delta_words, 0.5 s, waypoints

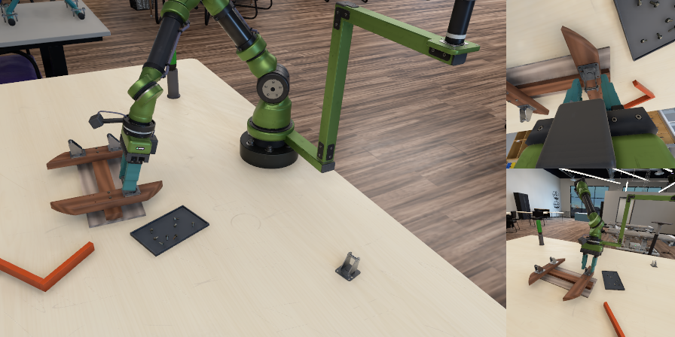R -269 596 877, -26 96 -11, 38 0 -93, 38. Camera 674, 2 54 84, 100 -3 0

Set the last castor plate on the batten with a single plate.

R right 11 up 23 near 5 tipaway 0
